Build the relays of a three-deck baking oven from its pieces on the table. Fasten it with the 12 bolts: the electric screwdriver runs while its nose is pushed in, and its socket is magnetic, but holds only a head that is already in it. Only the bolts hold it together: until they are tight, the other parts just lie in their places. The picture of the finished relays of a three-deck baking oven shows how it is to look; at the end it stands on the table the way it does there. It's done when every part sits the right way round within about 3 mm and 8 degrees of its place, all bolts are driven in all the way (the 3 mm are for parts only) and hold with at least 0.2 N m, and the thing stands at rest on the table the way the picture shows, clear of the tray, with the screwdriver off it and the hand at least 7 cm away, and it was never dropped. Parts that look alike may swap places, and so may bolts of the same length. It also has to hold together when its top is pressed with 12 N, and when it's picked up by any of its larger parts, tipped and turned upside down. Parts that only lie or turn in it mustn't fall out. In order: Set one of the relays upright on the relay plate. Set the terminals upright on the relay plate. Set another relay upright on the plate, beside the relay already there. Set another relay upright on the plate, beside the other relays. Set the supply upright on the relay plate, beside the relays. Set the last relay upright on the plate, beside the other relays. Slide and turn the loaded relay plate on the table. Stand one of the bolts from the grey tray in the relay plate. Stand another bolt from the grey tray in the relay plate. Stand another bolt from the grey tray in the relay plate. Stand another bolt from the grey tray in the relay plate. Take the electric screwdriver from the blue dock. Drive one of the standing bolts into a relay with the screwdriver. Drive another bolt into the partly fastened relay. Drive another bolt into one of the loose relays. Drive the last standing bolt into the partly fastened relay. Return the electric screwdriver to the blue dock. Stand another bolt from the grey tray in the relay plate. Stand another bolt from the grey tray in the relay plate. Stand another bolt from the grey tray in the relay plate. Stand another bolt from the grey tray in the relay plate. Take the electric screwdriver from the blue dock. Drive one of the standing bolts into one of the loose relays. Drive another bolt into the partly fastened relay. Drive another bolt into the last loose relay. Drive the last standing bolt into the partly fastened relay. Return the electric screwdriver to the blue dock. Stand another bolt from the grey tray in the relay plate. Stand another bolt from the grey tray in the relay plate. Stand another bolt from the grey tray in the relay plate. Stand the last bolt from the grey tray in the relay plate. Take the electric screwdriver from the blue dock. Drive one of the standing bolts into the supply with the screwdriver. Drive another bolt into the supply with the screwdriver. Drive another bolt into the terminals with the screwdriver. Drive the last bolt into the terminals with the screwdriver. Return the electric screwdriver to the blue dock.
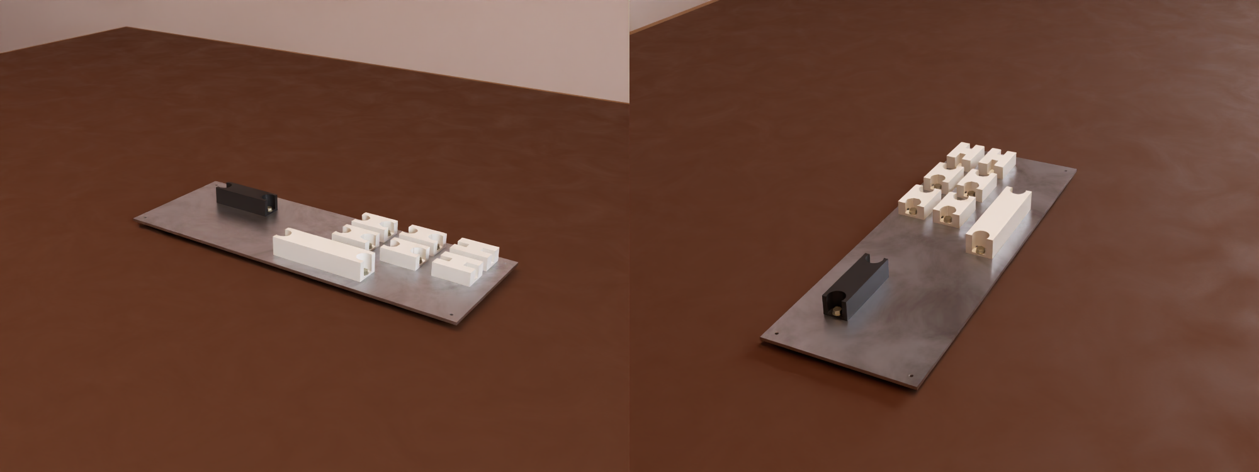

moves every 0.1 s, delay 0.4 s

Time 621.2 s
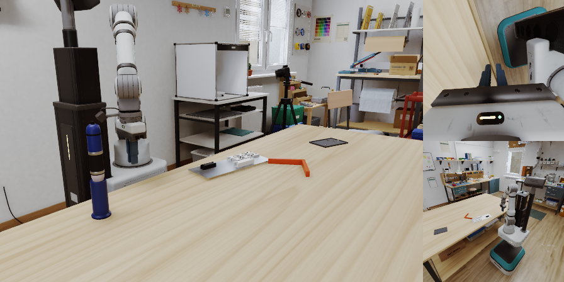C515 R434586493500600499438501578011e417473568

R500499500 B470499498
R499499500500501500500 B474499498
B479499498
R500500500 B484499498
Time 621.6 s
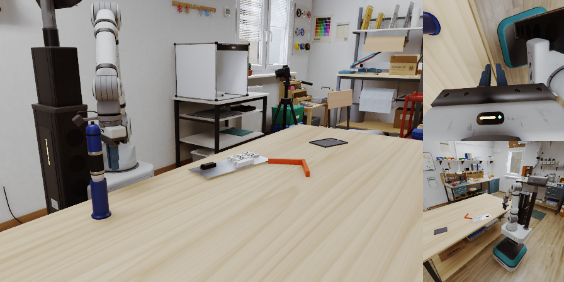C515 R424586480500600499437501578011e406473555

B488499498
B493499498
hold
hold
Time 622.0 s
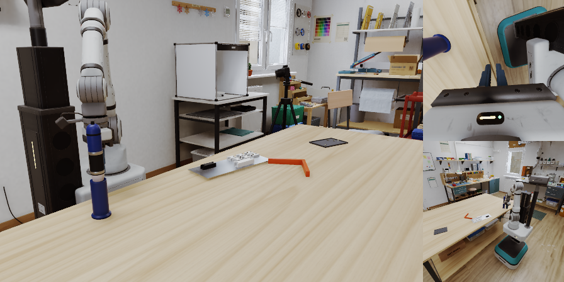C515 R417586472500600499438501578011e399473546

hold
hold
hold
hold
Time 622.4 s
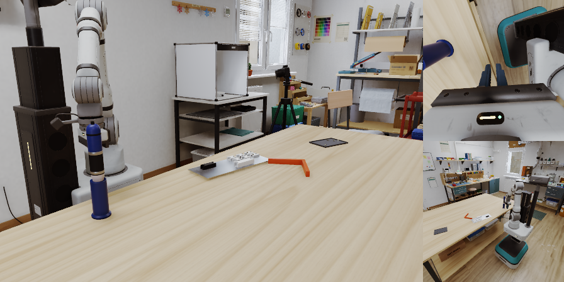C515 R415586470500600499438501579011e397473544

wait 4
B500500500
hold
hold
R500499500500500500509
R501494498500497500500
R503487495500494500517
R505478491500490500500
R506469488500485500511
R506460484500480500500
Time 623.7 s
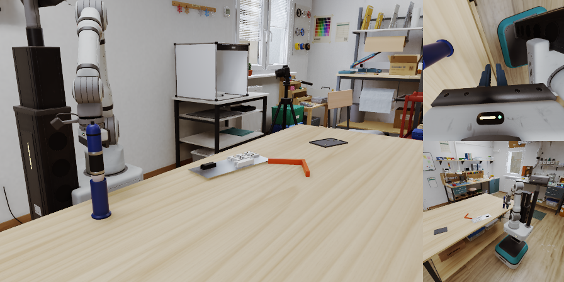C515 R415586470500600499438501579012e397473544

R506455480500476500514
R508455476500473500500
R509458474500471500514
R511461473500470501500
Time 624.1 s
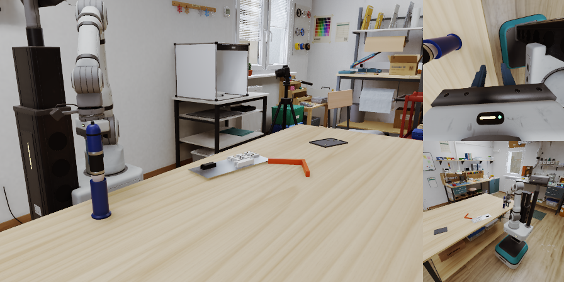C515 R417577467500600499427501569037e396472546

R512463472500470501514
R512466471500469500500
R509470471501469500505
R508479473501472500500
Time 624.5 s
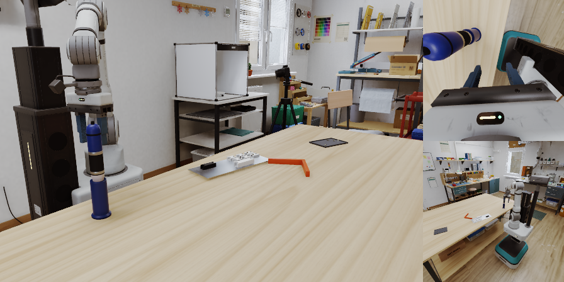C515 R420559457501600499407501537060e397473544

R508490477500475500500
R507502483500480500500
R505511488500486500500
R503518494499493500500
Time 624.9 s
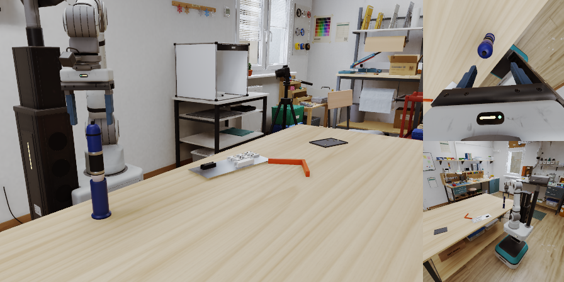C515 R424544446500600500400500493076e399474535

R501521499
R501517501
R501511499500500500500
R501505499
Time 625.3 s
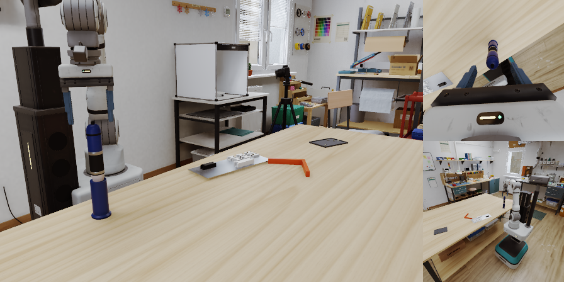C515 R427543438500600501407501464076e402476527

hold
hold
hold
hold
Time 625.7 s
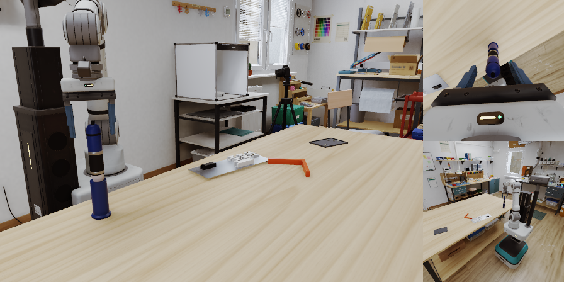C515 R428550437500600500407500462076e402476526

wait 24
R500501501
R500504501
R501508501500500500496
R500513500
R500515499500500500484
R500515499
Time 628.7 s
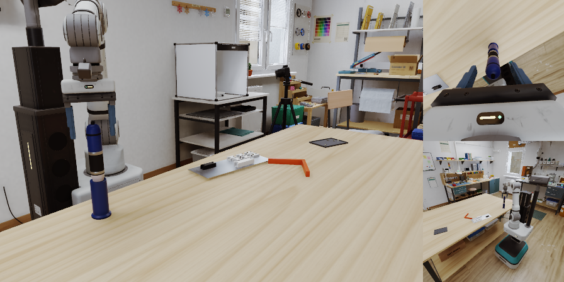C515 R428551437500600500407500462076e402476526

R501514500500500499483
R501513500
R500511500
R500509500
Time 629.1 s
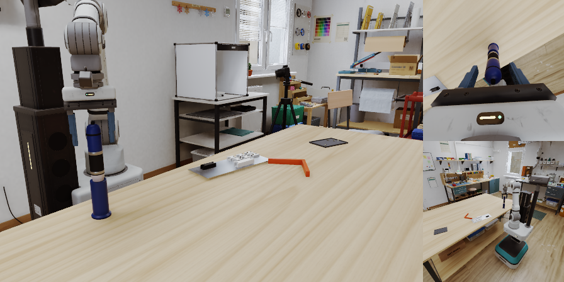C515 R428556437500600500407500462065e402476525

R500506500
R501503500
hold
hold
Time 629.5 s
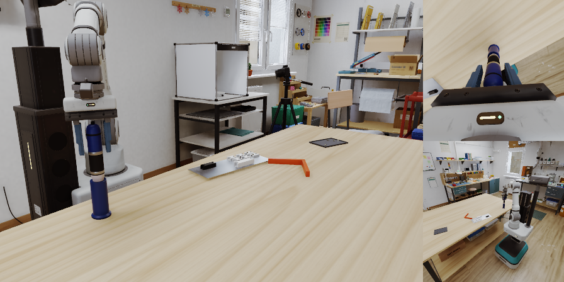C515 R428561437501600500407501462048e403477524

R500500501500500501460
R500500501500500501460
R500500500499500500460
R500500500499500500460
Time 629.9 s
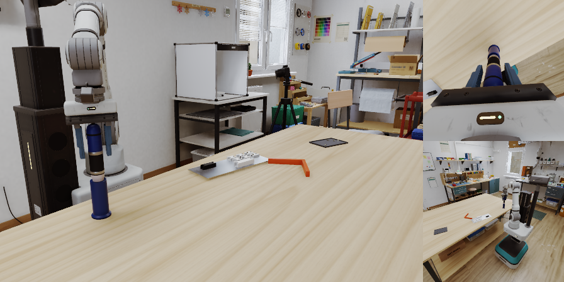C515 R428563437501600500407501462048e403477523

R500500500500500500466
hold
hold
hold
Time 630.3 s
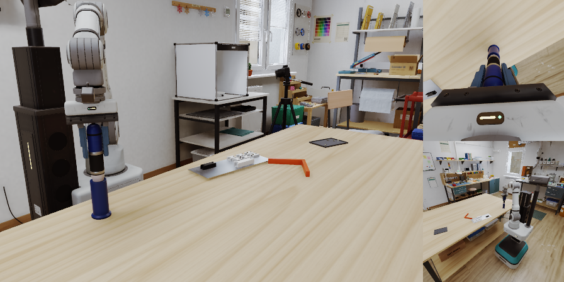C515 R428563437501600499407500462033e403477523

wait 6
R500498501
R500492501
R500483501
R500472501
R500463500
R500455500
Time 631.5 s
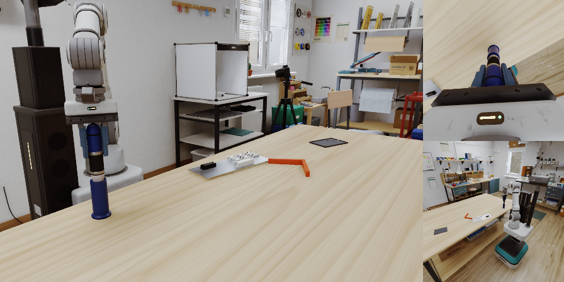C515 R428563437500600499407500462033e403477523

R502454502
R506459506
R513469513
R520480520
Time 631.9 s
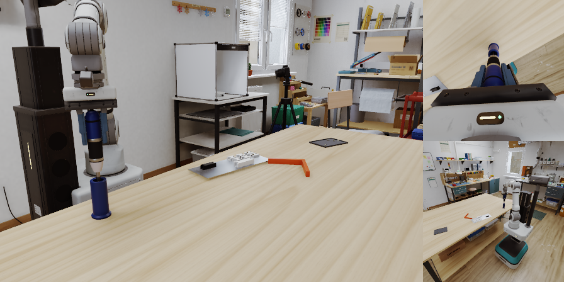C515 R428553438501600499407500462033e402476526

R526491526
R530499532
R533503536
R534505538
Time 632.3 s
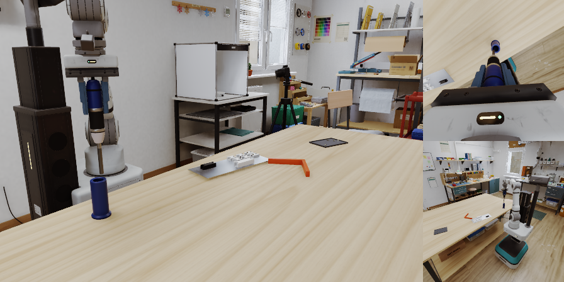C515 R431536440501600499407500462033e402475529

R534506538
R534507538
R534507540
R534506542
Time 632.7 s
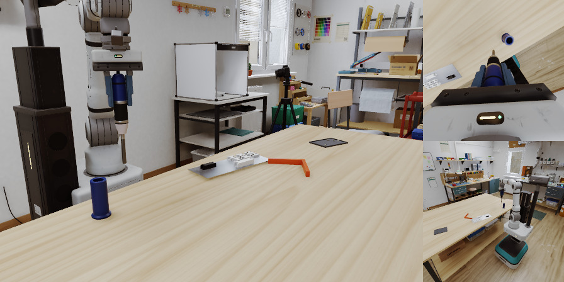C515 R443535453500600499407500462033e402474537

R534505542
R533505541
R533507539
R535507538
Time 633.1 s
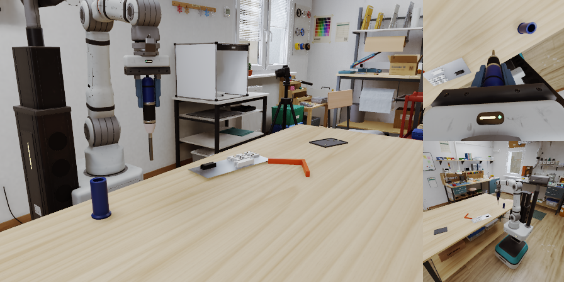C515 R457538469500600499407500462033e401473544

R536507538
R535506538
R533505539
R532506539
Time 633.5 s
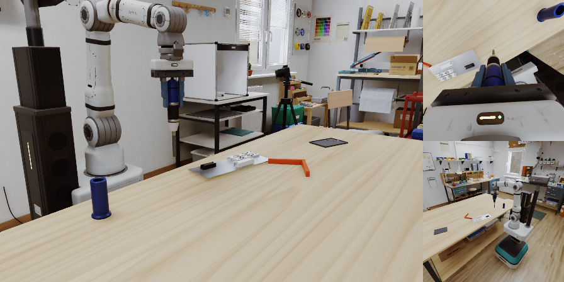C515 R471541486500600499407500462033e401472547

R532506540
R534506539
R535506538
R535507537
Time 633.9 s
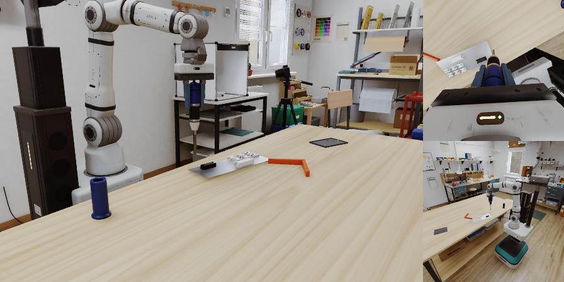C515 R486544502500600499407500462033e405473547

R535506538
R535505539
R535505538
R535505538
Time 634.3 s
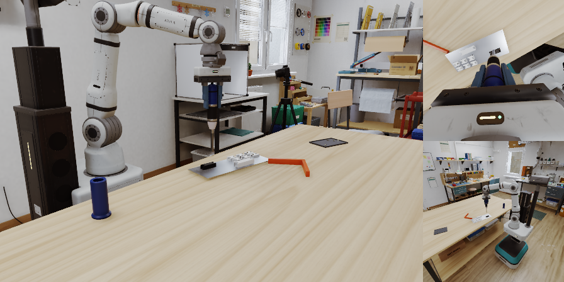C515 R500547518500600499407500462033e412474547

R535505536
R535506535
R531506531
R524507525
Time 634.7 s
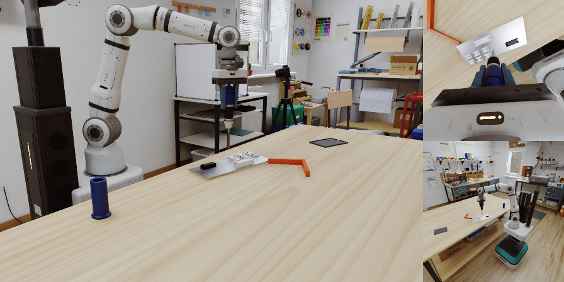C515 R514550534500600499407500462033e423476548

R516506518
R510505510
R505503505
hold
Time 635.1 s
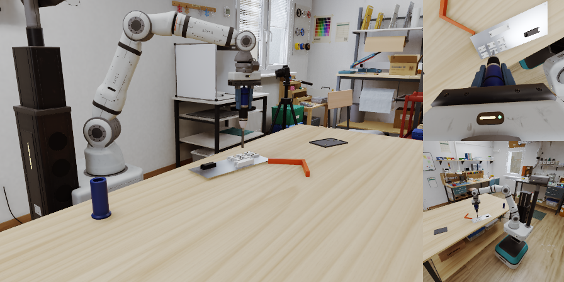C515 R529552549500600499407500462033e436481551

R500499500
hold
hold
hold
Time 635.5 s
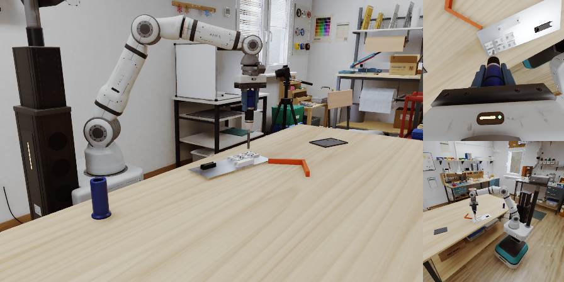C515 R533555554500600499407500462033e441483553

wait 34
R499500500
R499502502
R498504503
R498506503
R498506502
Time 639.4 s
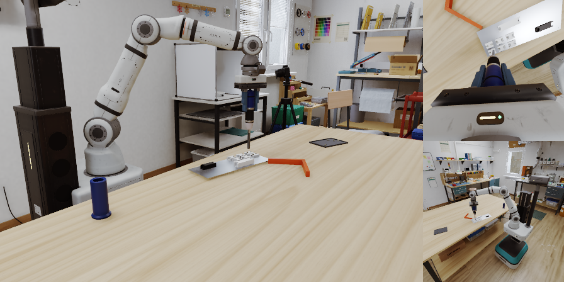C515 R534555554500600500407500462033e441483553

R499505502
hold
R499500501
hold
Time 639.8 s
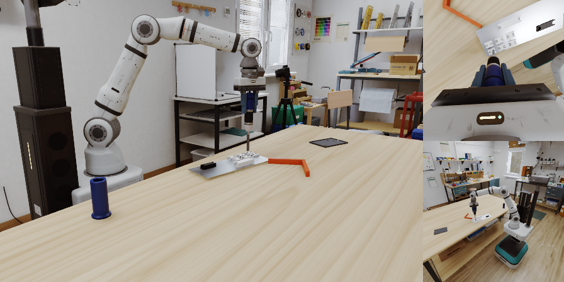C515 R533558555500600500407500462033e441483553

R500499500501500500500
hold
hold
hold
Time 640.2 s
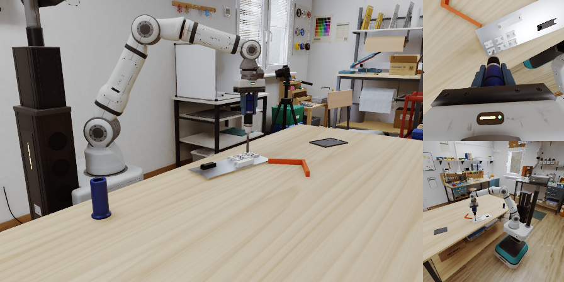C515 R533559556500600499407500462033e441483554

R499499500
R499500499
R499500499
R499500499
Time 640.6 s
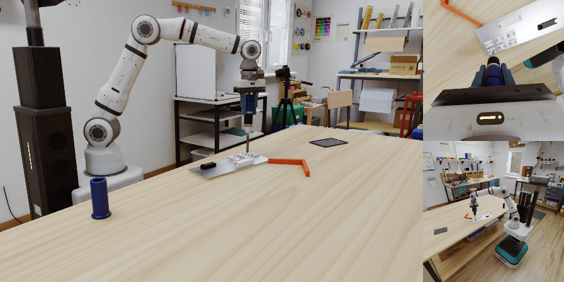C515 R533559556500600500407500462033e441483553

R499500500500496500500
R500501500500484500500
R500501500500471500500
R500501500500460500500
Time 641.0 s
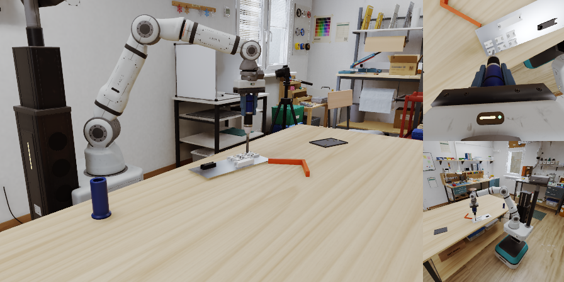C515 R533559556500600500407500462033e441483553

R500501500500456500500
R500501500500460500500
R500500500500471500500
R500500500499496500500
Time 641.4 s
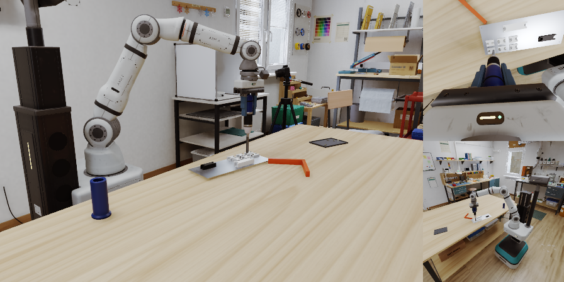C515 R532559556501600501422501437033e441483553

R500500500499520500500
R500500500500537500500
R500500500501543500500
R500500500500542500500
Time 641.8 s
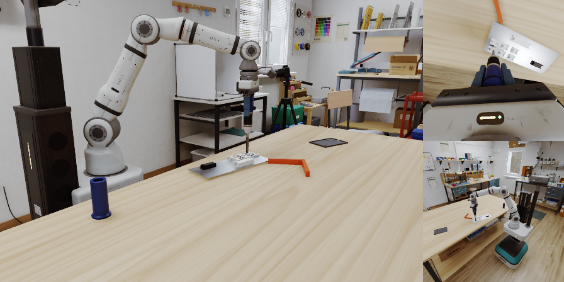C515 R532559556501600501461501408033e441483553

R500500500500535500500
R500500500500521500500
hold
hold
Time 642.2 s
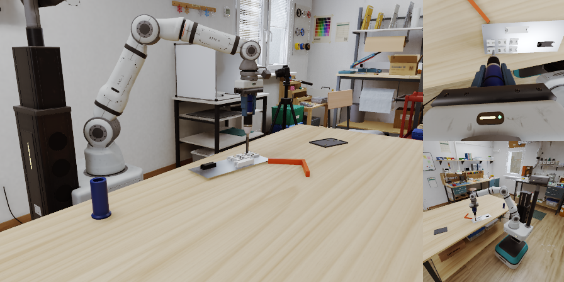C515 R532559556500600500420500440033e441483553

hold
hold
hold
hold
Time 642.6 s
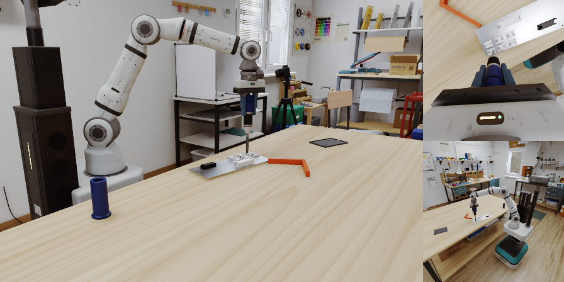C515 R532559556500600500407500462033e441483553

R500499500
R500494499
R500488499
R499487499
R498491498
R493494494
R487495490
R480497484
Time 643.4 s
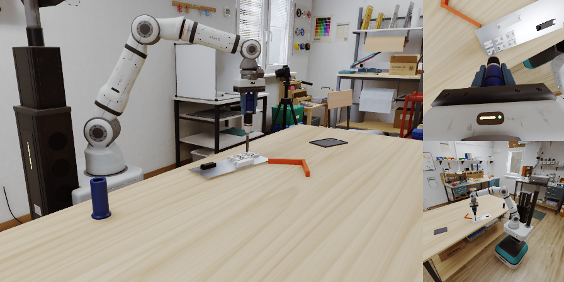C515 R532558555500600500408500462033e440483553

R477500479
R478502480
R482503484
R488503490
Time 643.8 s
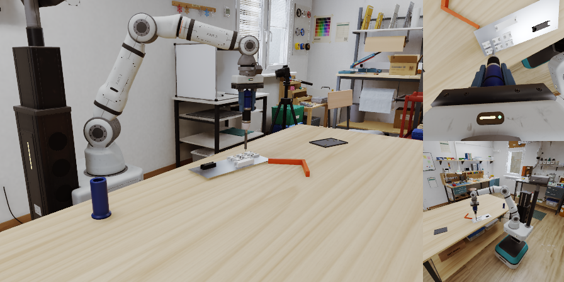C515 R530555553500600500408500462033e437482553

R493502494
hold
R499499500
hold
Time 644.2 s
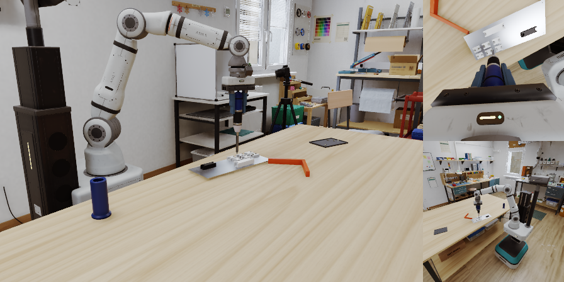C515 R521556546500600500408500462033e429478550

hold
hold
R500499500
hold
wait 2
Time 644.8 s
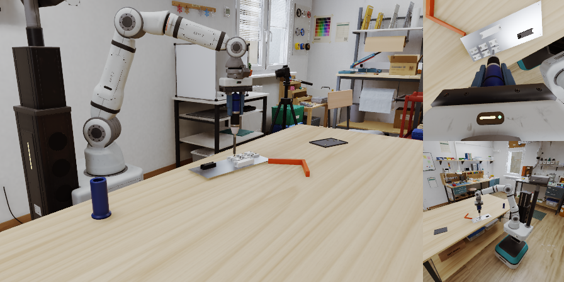C515 R519557544500600500408500462033e428478550

hold
hold
hold
hold
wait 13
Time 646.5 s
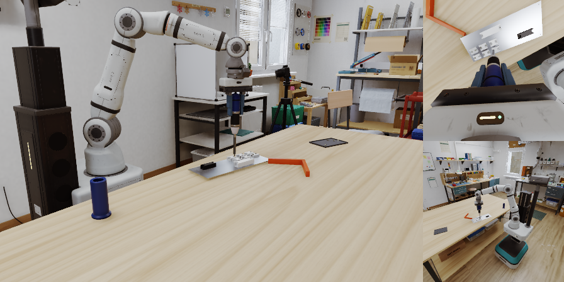C515 R519557544500600500408500462033e428478550

hold
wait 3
R499500501
R499502501
R500503501
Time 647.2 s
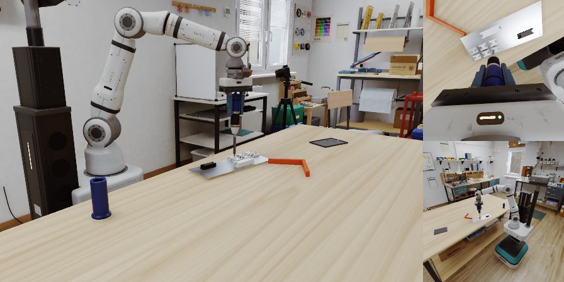C515 R519557544500600500408500462033e428478550

R500504501
R499504501
R499504501
R500504500
R500503500
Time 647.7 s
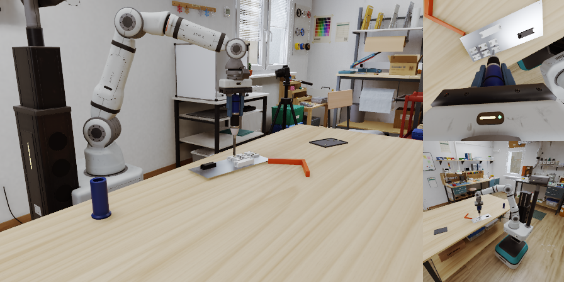C515 R519558544500600500408500462033e428478550

R500502501
R500501501
hold
R500499500
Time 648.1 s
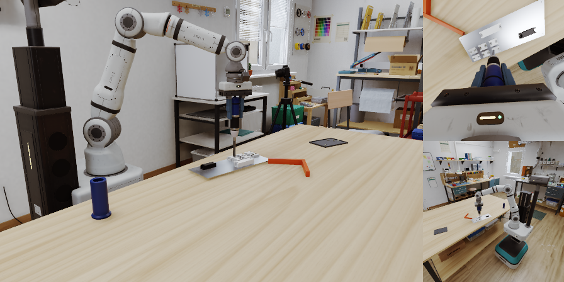C515 R519561545500600500408500462033e429478550

hold
hold
hold
hold
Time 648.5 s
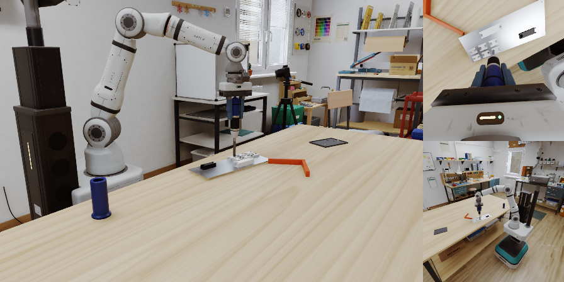C515 R519561545500600499408500462033e429478550

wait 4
R500501500
R500503500
R500504500
hold
R500503500
hold
R500504500
hold
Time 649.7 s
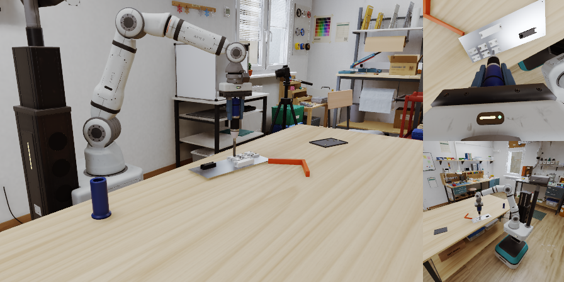C515 R519561545500600500408500462033e429478550

hold
hold
R500504500
hold
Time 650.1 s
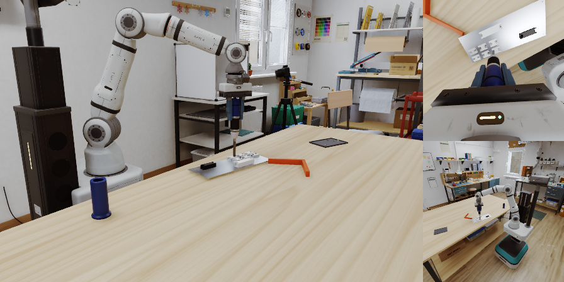C515 R519562545500600500408500462033e429478550

hold
hold
R500504500
hold
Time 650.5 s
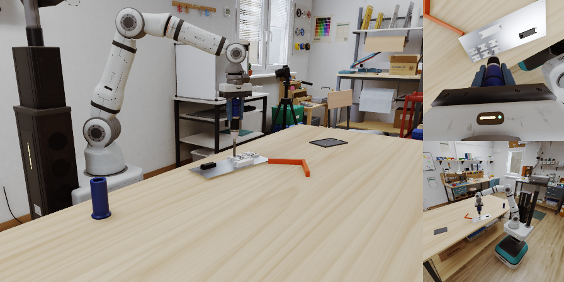C515 R519562545500600500408500462033e429478550

hold
hold
hold
R500504500
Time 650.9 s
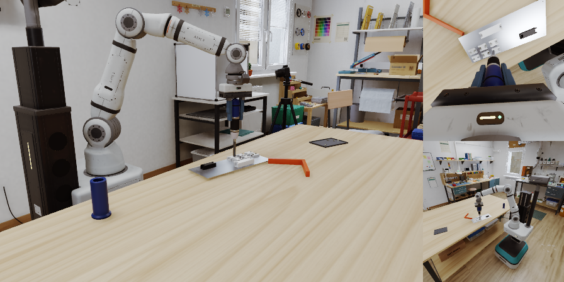C515 R519562545500600500408500462033e429478550

hold
hold
hold
R499504500
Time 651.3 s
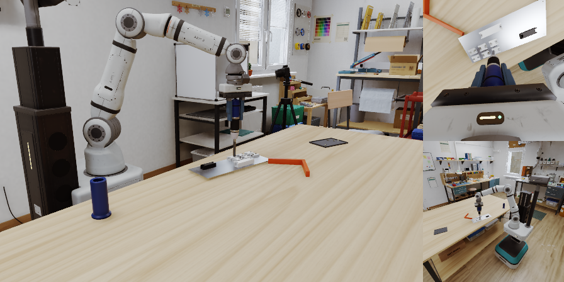C515 R519562545500600500408500462033e429478550

hold
hold
R500504500
hold
